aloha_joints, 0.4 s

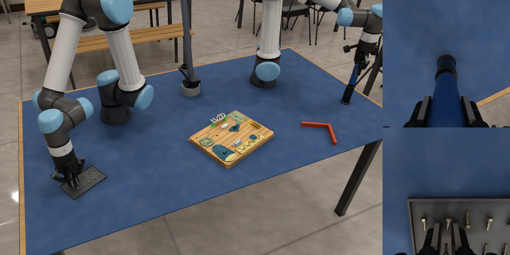R joints -52 11 131 143 86 -78, 437 -665 30, 6 2 -100, -44 90 -1, 11. L joints -57 -5 118 113 90 3, 404 701 192, 0 0 -100, -87 50 0, 32. Camera 1337 -579 925, -71 31 -63, 40 92 1
[-0.994, -0.088, 2.064, 1.975, 1.571, 0.053, 0.38, -0.907, 0.197, 2.293, 2.504, 1.509, -1.363, 0.13]

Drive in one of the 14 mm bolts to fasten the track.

[-0.994, -0.087, 2.063, 1.975, 1.571, 0.053, 0.00, -0.907, 0.198, 2.293, 2.505, 1.509, -1.363, 0.08]
